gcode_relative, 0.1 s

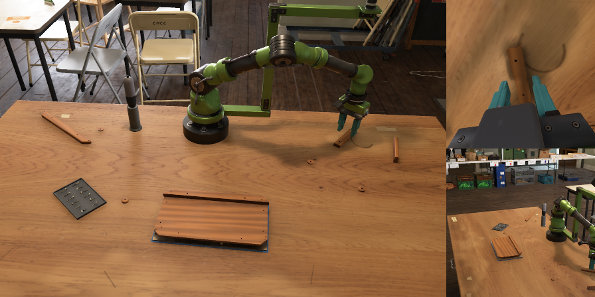R 18 511 46, 0 0 -100, 64 77 0, 39. Camera 1166 121 830, -79 -4 -61, -6 100 1

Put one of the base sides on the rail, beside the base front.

G91 G1 X0.0 Y0.0 Z-3.0 A0.0 B0.0 C0.0 S39.5
